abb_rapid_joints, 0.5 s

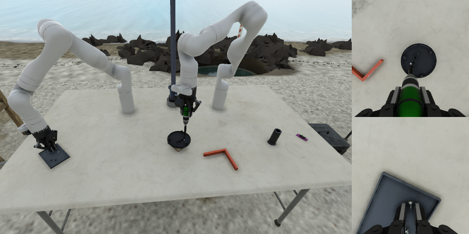R joints -30 48 25 96 -27 43 -38, 409 -690 28, 0 0 -100, -96 29 0, 12. L joints 10 36 -52 81 29 77 152, 435 24 250, 0 1 -100, -57 -82 -1, 30. Camera 1085 -98 741, -78 9 -62, 9 100 2
T_ROB_R: MoveAbsJ [-30.4,47.5,25.5,95.6,-27.5,43.3,-38.1], vmax, fine, tool0;
T_ROB_R: g_MoveTo 12.0;
T_ROB_L: MoveAbsJ [9.7,35.9,-52.0,81.3,28.7,76.8,151.8], vmax, fine, tool0;
T_ROB_L: g_MoveTo 29.9;

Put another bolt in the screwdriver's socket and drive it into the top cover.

T_ROB_R: MoveAbsJ [-30.5,47.8,25.3,95.7,-27.7,42.9,-37.9], vmax, fine, tool0;
T_ROB_R: g_MoveTo 2.4;
T_ROB_L: MoveAbsJ [9.7,35.9,-52.0,81.2,28.7,76.9,151.8], vmax, fine, tool0;
T_ROB_L: g_MoveTo 0.1;
